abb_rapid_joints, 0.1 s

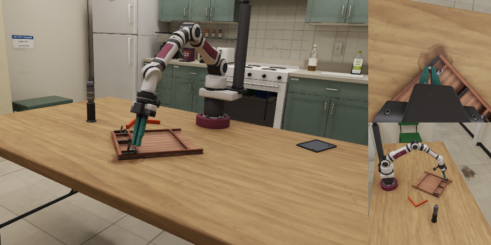R joints 0 55 74 -8 38 -14, 579 1 57, 32 1 -95, 5 -100 0, 6. Camera 1334 661 406, -82 -51 -26, -54 84 5
MoveAbsJ [0.4,54.8,73.8,-7.6,37.6,-14.2], vmax, fine, tool0;
g_MoveTo 6.0;

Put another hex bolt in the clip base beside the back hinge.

MoveAbsJ [0.2,55.3,74.0,-7.5,36.8,-13.7], vmax, fine, tool0;
g_MoveTo 0.0;
